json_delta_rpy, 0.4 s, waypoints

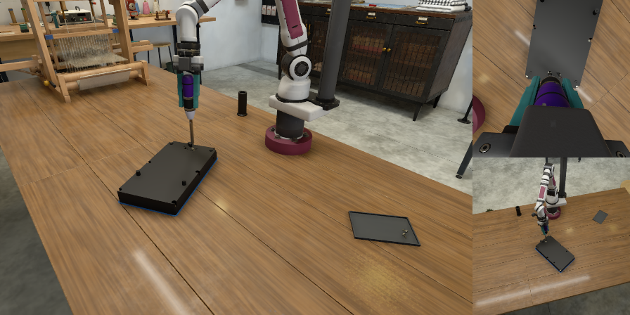R 336 -131 204, 16 13 -98, 61 -79 0, 34. Camera 803 615 538, -57 -64 -52, -75 66 1

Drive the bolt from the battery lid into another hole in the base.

{"arm": {"position": {"x": -0.2, "y": -0.9, "z": -16.4}, "rotation": {"roll": -0.1, "pitch": 0.0, "yaw": 0.0}, "grip": 0.00}}
